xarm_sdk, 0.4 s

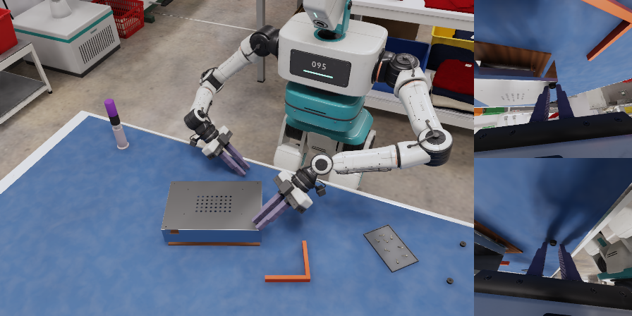R 358 -178 20, -5 71 -70, -100 -7 0, 28. L 610 14 111, 63 -47 -61, 60 80 1, 16. Base. Camera 1268 360 1111, -61 -38 -70, -49 87 -5
right.set_servo_cartesian([358.2, -177.8, 20.3, 179.9, 45.2, -86.0])
right.set_gripper_position(184)
left.set_servo_cartesian([610.4, 13.6, 111.3, 179.4, 52.3, 142.6])
left.set_gripper_position(107)
base.move(0.0, 0.0, 0.0)

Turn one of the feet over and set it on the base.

right.set_servo_cartesian([358.5, -177.2, 19.4, 179.9, 45.1, -86.0])
right.set_gripper_position(84)
left.set_servo_cartesian([610.2, 13.6, 111.1, 179.4, 52.2, 142.6])
left.set_gripper_position(173)
base.move(-0.1, 0.1, 0.0)
